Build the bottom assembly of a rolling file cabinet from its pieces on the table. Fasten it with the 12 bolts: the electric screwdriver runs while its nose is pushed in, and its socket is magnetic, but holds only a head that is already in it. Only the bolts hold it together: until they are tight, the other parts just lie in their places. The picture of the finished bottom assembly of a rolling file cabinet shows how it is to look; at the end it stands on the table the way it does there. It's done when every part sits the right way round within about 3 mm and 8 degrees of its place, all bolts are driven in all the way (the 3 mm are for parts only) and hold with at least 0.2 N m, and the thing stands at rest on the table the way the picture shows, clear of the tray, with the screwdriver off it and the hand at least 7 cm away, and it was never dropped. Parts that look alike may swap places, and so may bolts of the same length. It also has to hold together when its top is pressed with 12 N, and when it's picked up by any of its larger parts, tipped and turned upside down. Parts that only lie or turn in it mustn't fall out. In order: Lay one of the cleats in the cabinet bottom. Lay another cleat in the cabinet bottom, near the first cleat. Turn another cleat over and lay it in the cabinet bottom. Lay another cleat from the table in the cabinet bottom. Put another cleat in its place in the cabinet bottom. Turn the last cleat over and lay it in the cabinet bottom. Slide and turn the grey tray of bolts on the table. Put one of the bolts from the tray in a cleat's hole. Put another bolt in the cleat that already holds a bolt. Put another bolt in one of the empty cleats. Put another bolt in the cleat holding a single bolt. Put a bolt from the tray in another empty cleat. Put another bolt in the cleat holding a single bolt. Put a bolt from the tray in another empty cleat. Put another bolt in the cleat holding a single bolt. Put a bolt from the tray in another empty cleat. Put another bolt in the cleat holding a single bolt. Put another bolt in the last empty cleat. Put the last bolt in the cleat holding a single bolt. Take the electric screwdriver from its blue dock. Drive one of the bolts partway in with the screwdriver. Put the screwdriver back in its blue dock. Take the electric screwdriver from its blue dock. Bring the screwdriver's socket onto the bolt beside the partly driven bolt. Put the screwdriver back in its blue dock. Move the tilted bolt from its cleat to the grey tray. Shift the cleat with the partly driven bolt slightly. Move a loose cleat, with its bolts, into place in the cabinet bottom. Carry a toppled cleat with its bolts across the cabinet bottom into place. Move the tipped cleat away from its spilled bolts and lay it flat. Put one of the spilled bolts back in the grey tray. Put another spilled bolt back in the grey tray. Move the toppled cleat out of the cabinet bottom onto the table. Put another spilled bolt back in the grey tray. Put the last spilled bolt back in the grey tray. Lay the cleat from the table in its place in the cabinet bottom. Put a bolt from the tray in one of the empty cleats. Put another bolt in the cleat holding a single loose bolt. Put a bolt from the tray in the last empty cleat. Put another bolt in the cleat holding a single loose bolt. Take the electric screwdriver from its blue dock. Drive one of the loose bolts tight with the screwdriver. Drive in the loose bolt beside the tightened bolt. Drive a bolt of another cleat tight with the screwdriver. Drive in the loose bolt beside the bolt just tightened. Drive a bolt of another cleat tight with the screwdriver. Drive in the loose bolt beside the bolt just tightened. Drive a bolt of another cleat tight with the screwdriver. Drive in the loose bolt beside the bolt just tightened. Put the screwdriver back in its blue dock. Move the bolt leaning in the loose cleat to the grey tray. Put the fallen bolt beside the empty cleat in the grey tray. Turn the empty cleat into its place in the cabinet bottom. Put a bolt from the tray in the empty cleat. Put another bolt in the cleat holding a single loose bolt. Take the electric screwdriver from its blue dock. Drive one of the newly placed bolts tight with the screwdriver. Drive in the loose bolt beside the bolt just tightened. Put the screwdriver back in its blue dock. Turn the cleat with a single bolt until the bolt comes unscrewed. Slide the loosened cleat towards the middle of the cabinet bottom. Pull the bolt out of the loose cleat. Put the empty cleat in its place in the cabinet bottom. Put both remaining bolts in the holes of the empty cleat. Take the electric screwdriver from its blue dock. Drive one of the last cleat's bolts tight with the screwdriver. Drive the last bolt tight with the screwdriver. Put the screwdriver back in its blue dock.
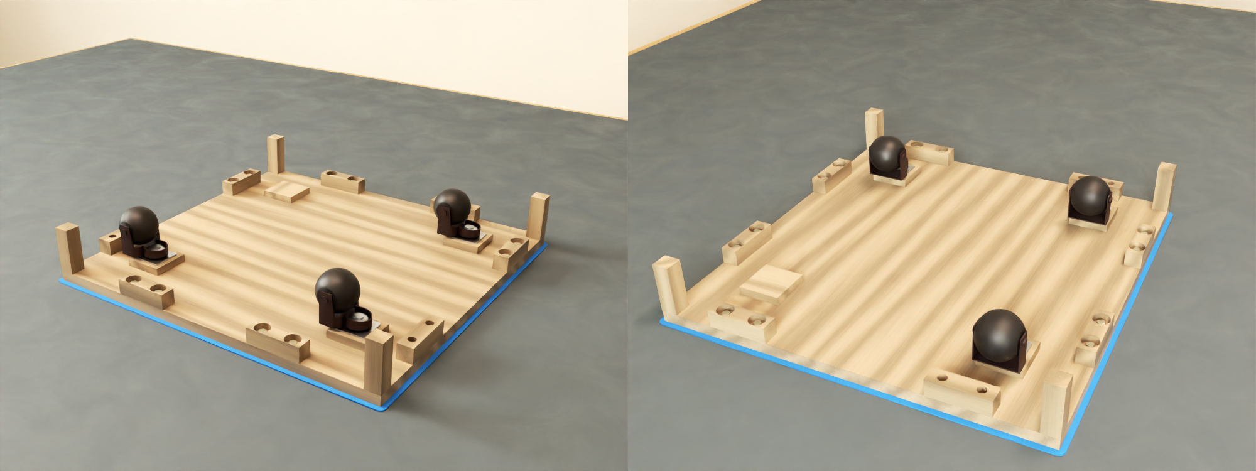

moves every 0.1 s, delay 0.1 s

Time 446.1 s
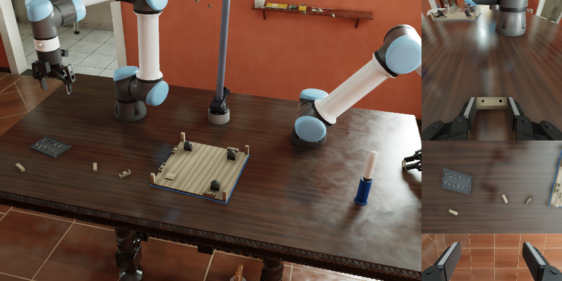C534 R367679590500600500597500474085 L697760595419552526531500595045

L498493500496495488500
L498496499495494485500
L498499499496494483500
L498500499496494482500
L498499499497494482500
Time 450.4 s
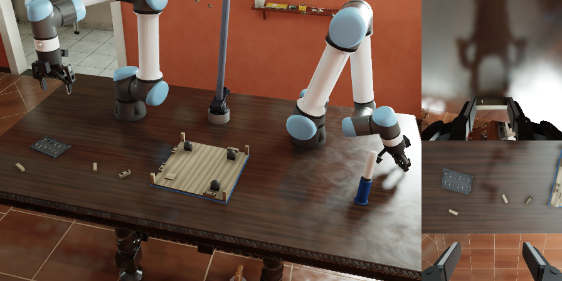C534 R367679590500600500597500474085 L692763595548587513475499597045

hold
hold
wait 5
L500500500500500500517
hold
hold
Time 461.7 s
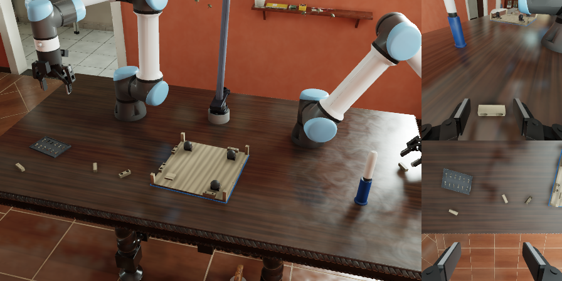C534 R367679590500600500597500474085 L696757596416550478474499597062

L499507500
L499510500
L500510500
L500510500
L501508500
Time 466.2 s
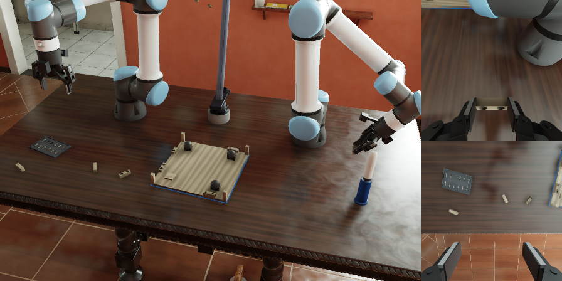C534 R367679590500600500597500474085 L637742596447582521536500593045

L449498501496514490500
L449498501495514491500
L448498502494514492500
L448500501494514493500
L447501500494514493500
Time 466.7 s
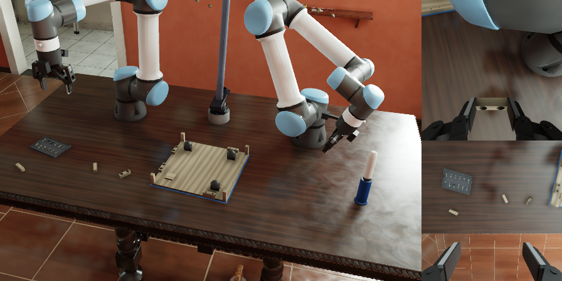C534 R367679590500600500597500474085 L609742597469592524560499580045

L447502502493514493500
L447502504492514493500
L449501507492514494500
L450499511492514495500
L452498514491514495500
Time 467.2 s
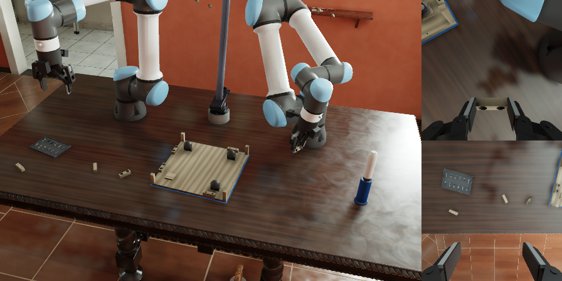C534 R367679590500600500597500474085 L581743601489598517579498561045

L452498516491515495500
L452499518491515496500
L453500518491514497500
L451501517491514497500
L450501517490514497500
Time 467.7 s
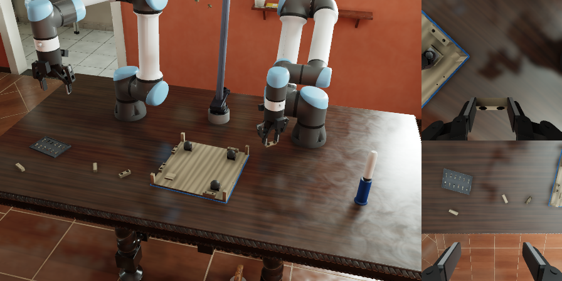C534 R367679590500600500597500474085 L558743609500600503592498540045

L449500518490514498500
L449499518490515499500
L450499518490515499500
L450501517490515499500
L450504517490514500500
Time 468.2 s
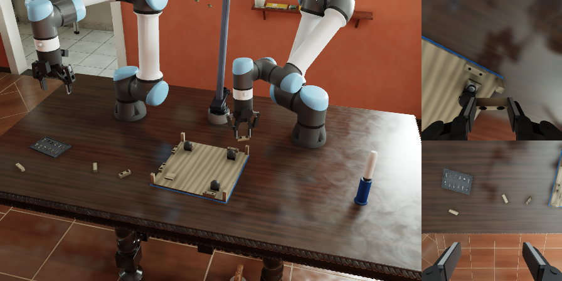C534 R367679590500600500597500474085 L529742620504598481599498511045

L451507519490514501500
L452511519490515501500
L452516519490515502500
L454520519490515502500
L456521519490515503500
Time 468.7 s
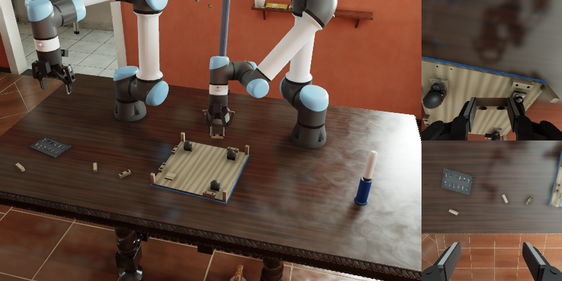C534 R367679590500600500597500474085 L504749631496592462599498484045

L461519517491513503500
L467517515493511503500
L474513510495508503500
L483509506497505502500
L491505503499503501500
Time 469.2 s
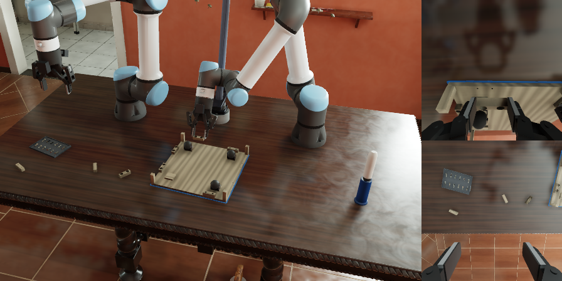C534 R367679590500600500597500474085 L488756638485587453595499467045

L496502500
hold
hold
hold
hold
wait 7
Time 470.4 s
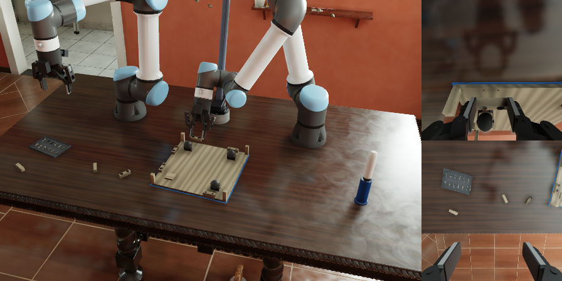C534 R367679590500600500597500474085 L487756638484587453594499466045

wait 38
L500502500
L500504500
L499505500499500500500
L499505500
L499506500
L499506500
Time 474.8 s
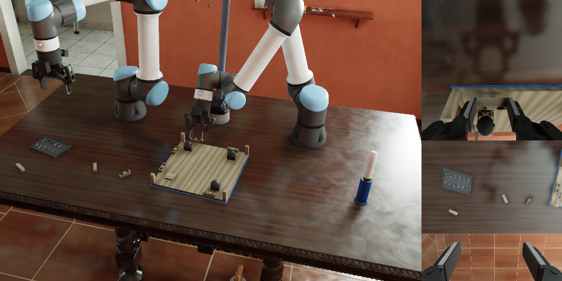C534 R367679590500600500597500474085 L487759638484587452594499466045

L500506500
L500505500
hold
L500500500
hold
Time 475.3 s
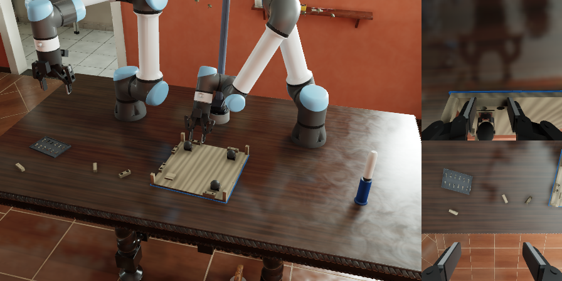C534 R367679590500600500597500474085 L487761638484586452594499466045

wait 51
L500500500500500500515
L500500500500500500510
hold
hold
hold
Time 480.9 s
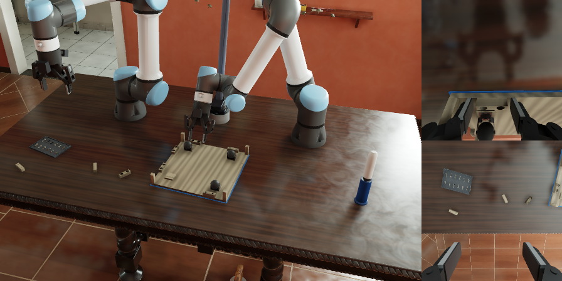C534 R367679590500600500597500474085 L487761638484586452594499466055

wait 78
R500503500501501500500 L500498500
R501506501502502499500 L500495500
R502512502504505499500 L501489499
R503517502507507498500 L503482498501500500500
R505525502509510497500 L509475496502500499500
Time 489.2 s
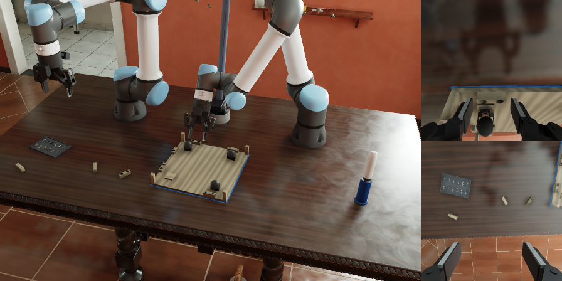C534 R368683590502600506595500468085 L487756637484587453594500466055

R506530503511512496500 L516470493503500499500
R507533503511513495500 L524469489504500499500
R507534503512513494477 L532472486504500498500
R507533502511513493500 L538475483505500497500
R508534502511513493500 L543476480505500497500
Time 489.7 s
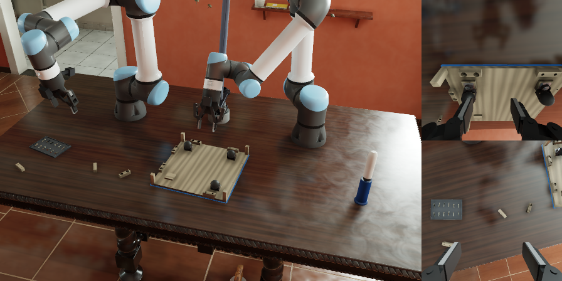C534 R372701592516596524584500446061 L502741631485590459594500466055

R508534502510513492500 L546478479505500497500
R507534502510514492500 L546480478505499497500
R507534502510514491500 L546481477504499497500
R507532502509513491500 L545481478504499497500
R507532502508513490500 L545481479505499497500
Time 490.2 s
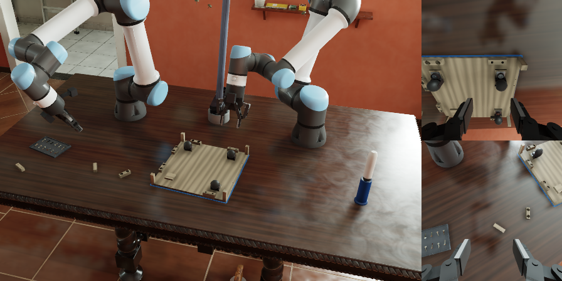C534 R376719593537586535568500427062 L526730619488594468594500466055

R507533503508513490500 L545481479505500497500
R507535503507514490500 L545481479505500497500
R508534502506514489500 L544480480505499497500
R507534502506514489500 L545479479505499497500
R507533503506513489500 L546478479505500497500
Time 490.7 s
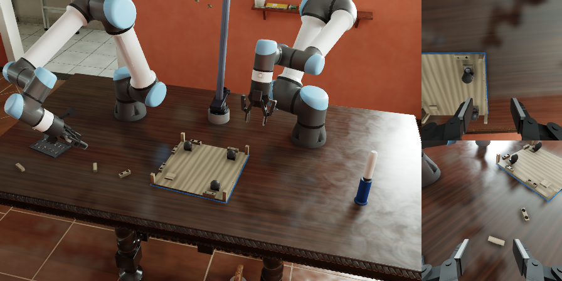C534 R380736594560573534549500413062 L547721609490596476594501466055

R507532502505513489500 L545479478505500497500
R507532501504513488500 L545480477505499497500
R506528501503512489500 L546482478505499497500
R505524501503510491500 L546483479505500497500
R503517500502508494500 L547482478506500497500
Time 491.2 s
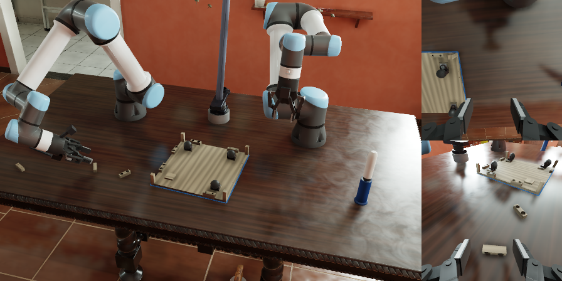C534 R384754595581554522527500404062 L574709597494599485594500466055

R502511501501505496500 L548481477506500497500
R501505500500503498500 L547482477506500498500
R500502500 L547482478505499498500
L546485479505499497500
L544490480505500497500
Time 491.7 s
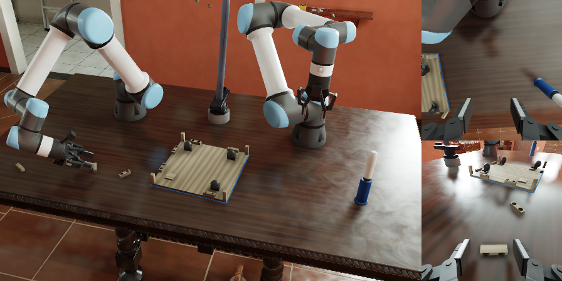C534 R384757595584550518521500402062 L598700585497600494594501466055

L537497483505500498500
L530502487504500498500
L520506492503500498500
L511508495
L504506497
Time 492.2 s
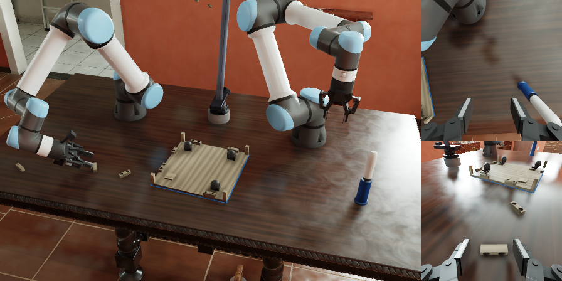C534 R384757595584550518521500402062 L612701579499600500594501466055

L502503498500500499500
hold
hold
hold
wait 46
R500502499
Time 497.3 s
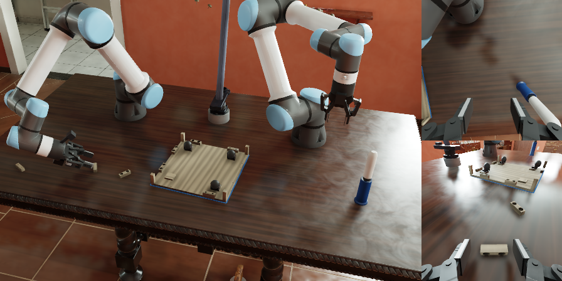C534 R384757595584550518521500402062 L612701579500600500594500466055

R501504499
R502507499
R501510498
R501511499
R500509499
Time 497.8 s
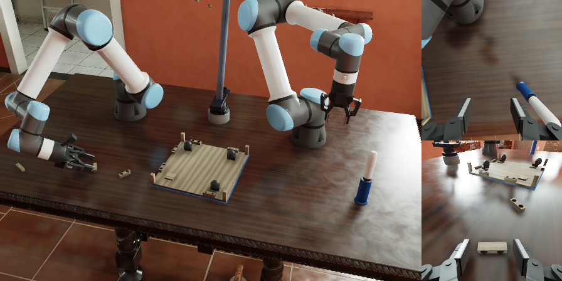C534 R385761595584550519522500402062 L612701579500600500594500466055

R500506500
R500505500
hold
hold
R500500500500500500472
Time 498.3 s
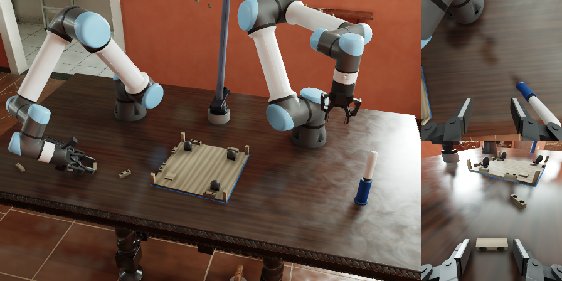C534 R385763594584550518521500402062 L612701579500600500594500466055

hold
hold
hold
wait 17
R500498500
R500496500
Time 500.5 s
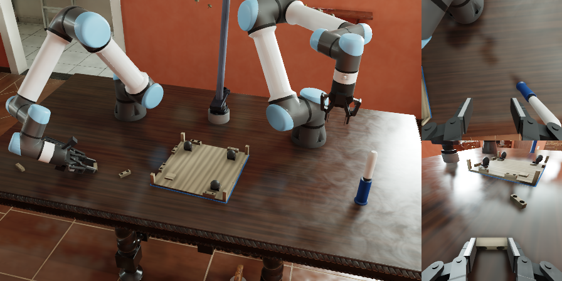C534 R385763594584550519521500402045 L612701579500600500594500466055

R500489500500500501500
R502482501500500502500
R504474501499501504500
R507467500498502506500
R513466499498503509500
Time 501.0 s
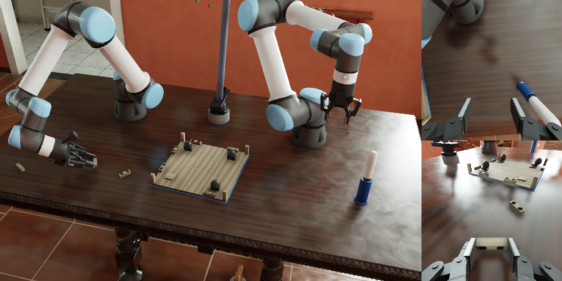C534 R386754595582554517520500402045 L612701579500600501594500466055

R521471500498504511500
R531479500498505512500
R540488500498505513500
R546496500498505513500
R549499500498505514500
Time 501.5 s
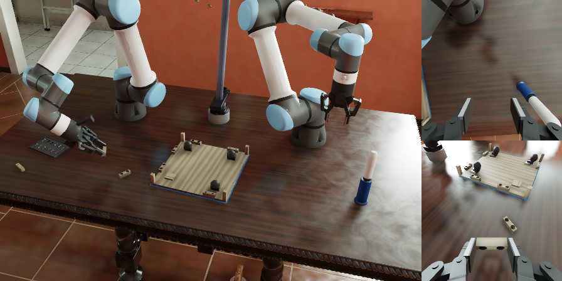C534 R402743594570571509513501401045 L612701579500600501594500466055

R550500500498505514500
R551500501498505513500
R551500502498505513500
R551500501498505513500
R552500500499505513500
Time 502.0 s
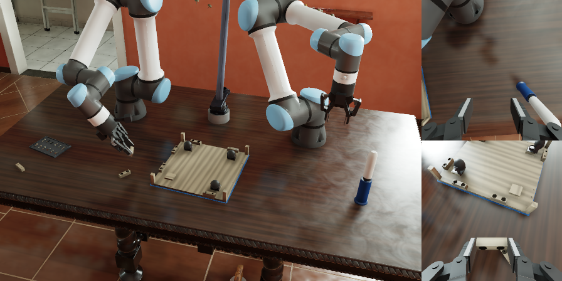C534 R429742595550587502504501400045 L612701579500600501594500466055

R552501500499505513500
R551501501499505513500
R551502502500505513500
R551501502500505513500
R551501502500505513500
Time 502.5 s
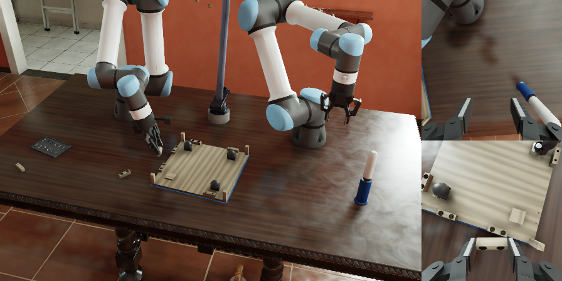C534 R457743595527596499494501400045 L612701579500600501594500466055

R551499500500505513500
R551500500501505512500
R551500501501504512500
R551500502502504512500
R551499501502505513500
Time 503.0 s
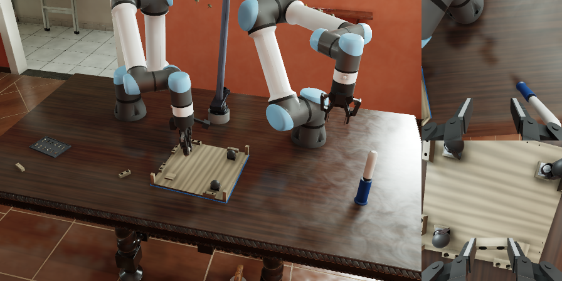C534 R485743595503600499485500401045 L612701579500600501594500466055

R551500501502505513500
R552500501502504512500
R552500501503504512500
R551501501503505512500
R548503502503505512500
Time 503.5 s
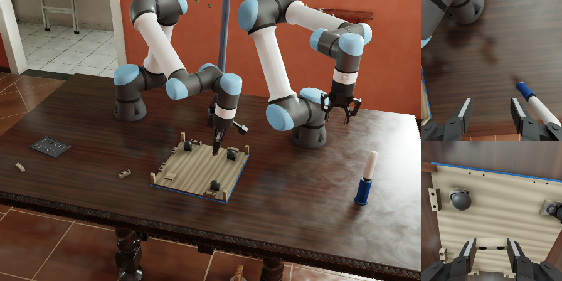C534 R513743596479598505476500403045 L612701579500600500594500466055

R543508503504505512500
R536516502504504512500
R527522500504504511500
R518525500503504510500
R510522500502503507500
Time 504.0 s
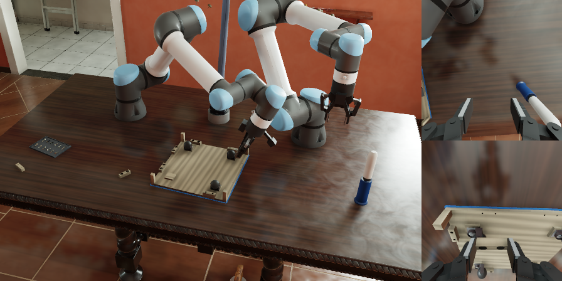C534 R533750596459590514468500405045 L612701579500600500594500466055

R505517500502502504500
R502509500501501502500
R500504500
hold
hold
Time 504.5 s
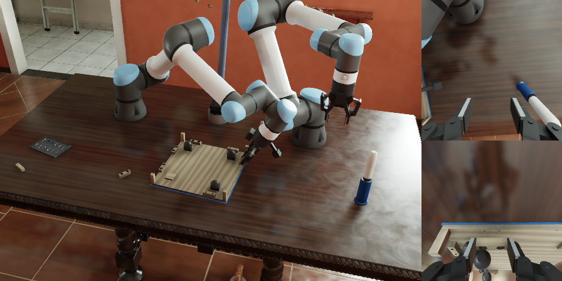C534 R535756597453587517466500406045 L612701579500600500594500466055

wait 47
R500501500
R500504500
R499506501
R499506501
R500505500
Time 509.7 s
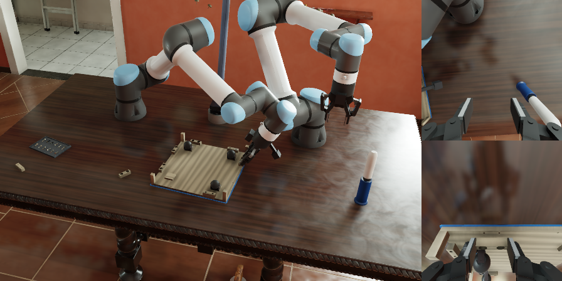C534 R534758597453587517466500406045 L612701579500600500594500466055

R501505500
R501506500
R500506500
R500504500
R500500500
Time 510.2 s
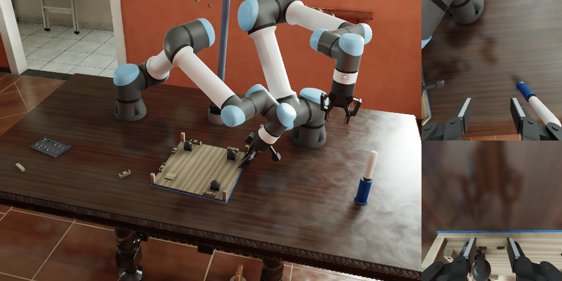C534 R535761597453587517466500406045 L612701579500600500594500466055

hold
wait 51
R500500500500500500514
R500500500500500500509
hold
hold
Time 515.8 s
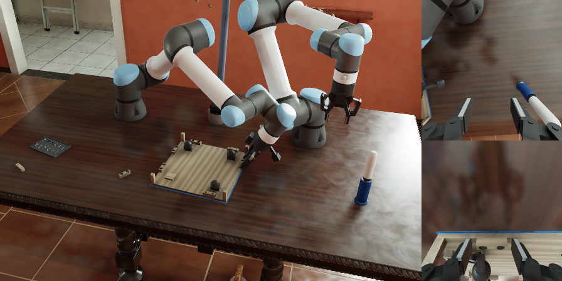C534 R535761597453587517466500406054 L612701579500600500594500466055

hold
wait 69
R500499500
R499496500
R499491500
R498483500500501500500
